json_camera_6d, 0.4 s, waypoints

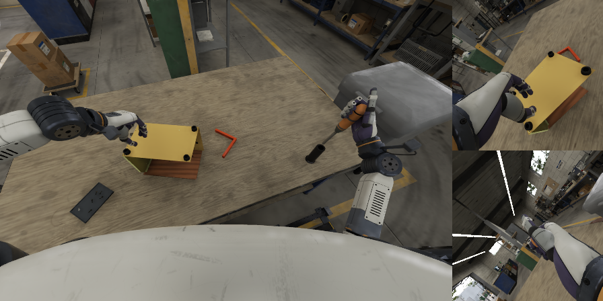R 378 -154 531, -78 -61 14, 63 -74 25, 0, tips 66 95 79, 22 47 82, 5 43 79, -11 40 76, -30 50 78. L -299 -42 555, 0 53 85, -34 80 -50, 26, tips 15 -26 124, 24 -67 126, 7 -67 125, -10 -40 66, -21 -39 59. Base. Head 0 58. Camera 719, 0 -53 -85
{"right": {"position": [0.378, -0.154, 0.531], "rotation": [0.050, -0.286, -0.957, 0.625, -0.738, 0.253], "gripper": 0.000, "thumb": [0.066, 0.095, 0.079], "index": [0.022, 0.047, 0.082], "middle": [0.005, 0.043, 0.079], "ring": [-0.011, 0.040, 0.076], "little": [-0.030, 0.050, 0.078]}, "left": {"position": [-0.299, -0.042, 0.555], "rotation": [0.940, 0.291, -0.181, -0.342, 0.797, -0.498], "gripper": 0.026, "thumb": [0.015, -0.026, 0.124], "index": [0.024, -0.067, 0.126], "middle": [0.007, -0.067, 0.125], "ring": [-0.010, -0.040, 0.066], "little": [-0.021, -0.039, 0.059]}, "base": [0.000, 0.000, 0.000], "head": [-0.001, 1.011]}

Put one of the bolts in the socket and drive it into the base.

{"right": {"position": [0.376, -0.160, 0.520], "rotation": [0.048, -0.288, -0.957, 0.624, -0.739, 0.253], "gripper": 0.000, "thumb": [0.064, 0.096, 0.080], "index": [0.022, 0.046, 0.079], "middle": [0.005, 0.044, 0.074], "ring": [-0.011, 0.041, 0.072], "little": [-0.029, 0.050, 0.076]}, "left": {"position": [-0.299, -0.041, 0.554], "rotation": [0.940, 0.287, -0.185, -0.341, 0.798, -0.496], "gripper": 0.026, "thumb": [0.015, -0.027, 0.124], "index": [0.023, -0.066, 0.125], "middle": [0.006, -0.068, 0.126], "ring": [-0.010, -0.041, 0.065], "little": [-0.021, -0.039, 0.059]}, "base": [0.000, 0.001, 0.000], "head": [-0.002, 1.011]}
